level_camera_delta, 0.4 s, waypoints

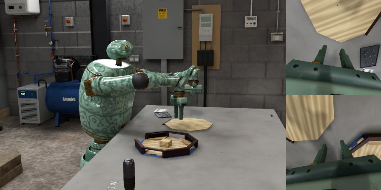R 199 513 1942, -1 100 0, 45 0 -89, 41. L 328 497 2244, -1 100 -1, -96 -1 29, 41. Base. Camera 1373, 0 19 98, 100 2 0

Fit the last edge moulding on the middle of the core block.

R507509522500438500500 L522537499500520499500 B500500500
